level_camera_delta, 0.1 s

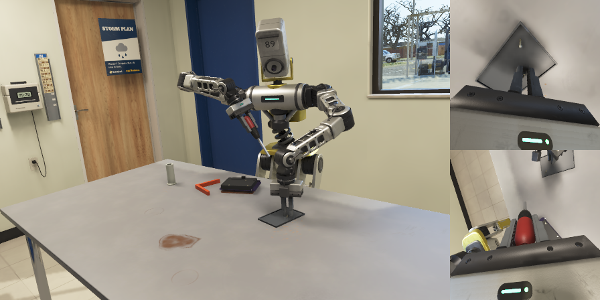R 92 255 1451, 44 86 -24, -75 21 -63, 30. L 185 533 1184, 0 100 0, 92 0 -38, 11. Base. Camera 549, -2 23 97, 100 9 0

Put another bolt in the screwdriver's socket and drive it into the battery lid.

R500499500500500500470 L497500493500500500500 B500500500
